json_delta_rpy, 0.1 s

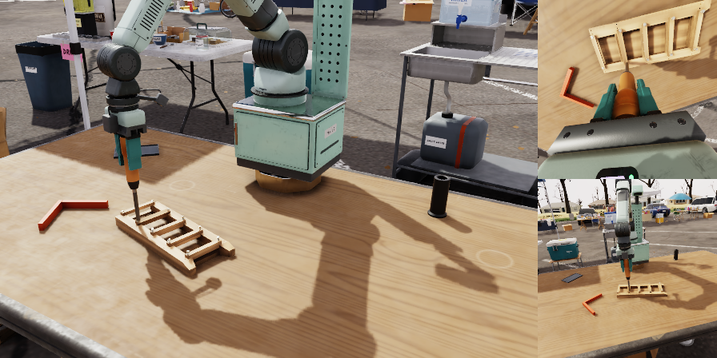R 473 -150 188, 3 2 -100, 27 96 3, 34. Camera 1232 675 616, -78 -47 -40, -52 86 0

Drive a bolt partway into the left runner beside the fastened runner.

{"arm": {"position": {"x": 0.0, "y": 0.0, "z": 0.5}, "grip": 0.00}}
